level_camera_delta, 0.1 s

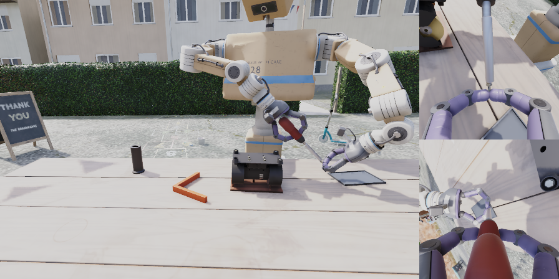R 300 212 733, 67 72 -20, -59 67 45, 23, tips 0 -21 130, 0 19 130. L 387 311 711, -53 66 54, 50 -27 82, 0, tips 0 7 128, 0 -7 129. Base. Camera 366, -1 28 96, 100 2 0

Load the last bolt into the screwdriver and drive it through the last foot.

R498501500500500500485t500514493i500478487 Lt500490495i500519483
